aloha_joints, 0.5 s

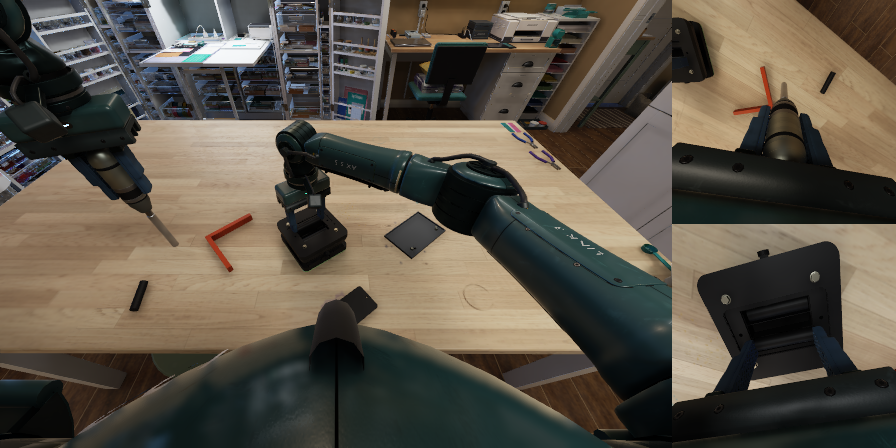R joints 77 -4 -83 59 -105 90 -153, 507 71 841, 0 0 -100, -57 82 0, 66. L joints 104 68 -83 112 -77 107 -114, 392 319 1038, 0 -1 -100, -34 94 0, 33. Torso joints 344. Base. Head 0 48. Camera 108 0 1270, 67 0 -74, 0 -100 0
[1.824, 1.195, -1.448, 1.948, -1.341, 1.865, -1.998, 0.30, 1.345, -0.077, -1.445, 1.025, -1.834, 1.576, -2.667, 0.60, 0.344, 0.000, 0.000, 0.000, 0.002, 0.839]

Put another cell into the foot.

[1.825, 1.194, -1.448, 1.946, -1.340, 1.866, -1.998, 0.00, 1.340, -0.083, -1.449, 1.011, -1.838, 1.567, -2.673, 0.69, 0.344, 0.000, 0.000, 0.000, 0.003, 0.839]
